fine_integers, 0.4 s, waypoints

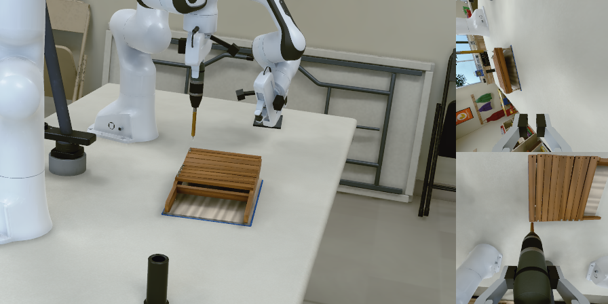R 317 120 295, 0 1 -100, 11 -99 -1, 37. L 438 418 106, -16 -80 -58, 13 56 -82, 10. Camera 830 -1692 751, -21 92 -34, 97 25 8
31659,11982,29468,-31309,-1754,-61,3660,43847,41821,10572,-2964,-26993,14019,1041

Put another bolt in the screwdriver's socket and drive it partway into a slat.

31427,11974,28939,-31395,-1690,-212,127,42559,48850,8761,-13780,-27964,11130,1041
